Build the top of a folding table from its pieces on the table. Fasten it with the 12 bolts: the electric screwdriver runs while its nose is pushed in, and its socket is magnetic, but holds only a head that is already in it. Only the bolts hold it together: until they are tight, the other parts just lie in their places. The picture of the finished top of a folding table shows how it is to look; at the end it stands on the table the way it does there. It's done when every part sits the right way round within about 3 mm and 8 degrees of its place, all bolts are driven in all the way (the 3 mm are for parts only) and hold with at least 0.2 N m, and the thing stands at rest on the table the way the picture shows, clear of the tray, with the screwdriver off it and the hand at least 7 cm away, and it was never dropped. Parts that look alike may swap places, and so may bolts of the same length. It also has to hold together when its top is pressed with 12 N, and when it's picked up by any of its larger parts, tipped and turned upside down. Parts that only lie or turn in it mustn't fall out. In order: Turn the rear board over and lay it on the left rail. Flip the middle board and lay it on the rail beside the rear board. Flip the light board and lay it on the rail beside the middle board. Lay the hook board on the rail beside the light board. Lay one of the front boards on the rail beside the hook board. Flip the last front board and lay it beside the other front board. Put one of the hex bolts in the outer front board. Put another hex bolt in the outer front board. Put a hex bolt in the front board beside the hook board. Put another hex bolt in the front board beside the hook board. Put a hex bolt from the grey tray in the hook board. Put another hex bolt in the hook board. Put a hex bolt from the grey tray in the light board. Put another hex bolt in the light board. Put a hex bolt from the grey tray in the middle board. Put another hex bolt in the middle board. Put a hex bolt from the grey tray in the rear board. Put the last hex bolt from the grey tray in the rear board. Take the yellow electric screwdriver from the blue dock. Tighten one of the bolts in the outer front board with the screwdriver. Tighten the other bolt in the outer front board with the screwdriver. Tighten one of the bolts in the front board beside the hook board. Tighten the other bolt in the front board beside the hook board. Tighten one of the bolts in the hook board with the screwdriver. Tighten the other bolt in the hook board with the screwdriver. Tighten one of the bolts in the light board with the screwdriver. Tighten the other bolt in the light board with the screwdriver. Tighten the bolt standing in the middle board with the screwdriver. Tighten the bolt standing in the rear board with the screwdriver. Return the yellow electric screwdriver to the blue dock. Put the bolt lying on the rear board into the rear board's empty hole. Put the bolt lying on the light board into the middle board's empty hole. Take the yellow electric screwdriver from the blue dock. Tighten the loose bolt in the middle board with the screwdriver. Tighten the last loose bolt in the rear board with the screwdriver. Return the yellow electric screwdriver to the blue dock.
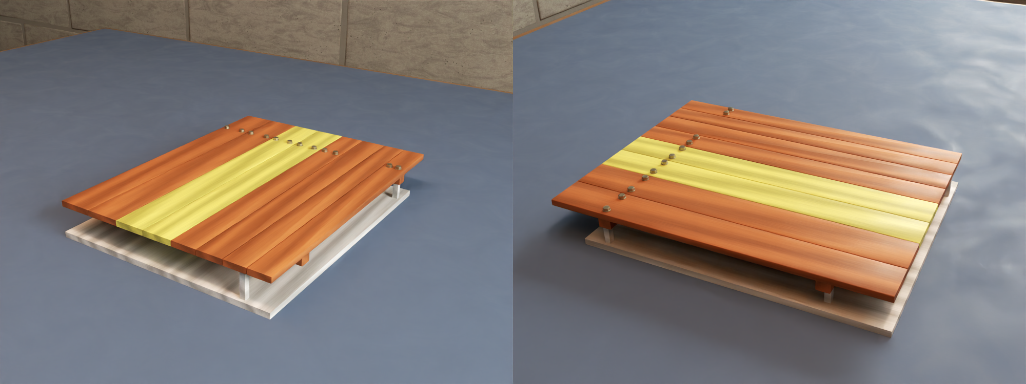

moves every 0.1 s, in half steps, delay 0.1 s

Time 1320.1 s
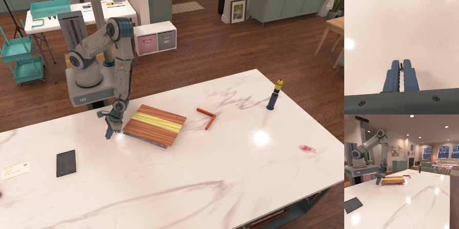C545 R409746454459589480450496586006e438611494

R608500545517490477500
R608500543519490477500
R608498541519490477500e474490477
R608496543519490477500
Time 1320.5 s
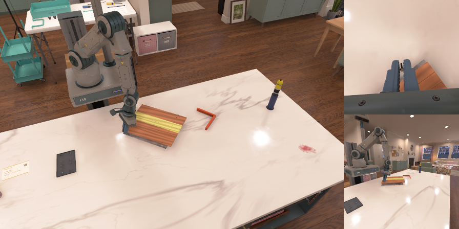C545 R432746463475596488442495582006e432605491

R609496547521490477500
R607500547521490477500
R604502544520490479500
R606500544520488479500
